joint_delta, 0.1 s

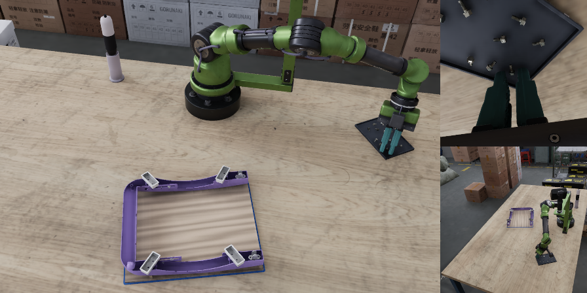R joints -58 62 47 73 -89 90 103, 123 510 20, 32 -8 -94, 26 97 0, 12. Camera 1114 230 961, -69 -13 -71, -18 98 0

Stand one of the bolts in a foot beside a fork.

R499501499498501502502497
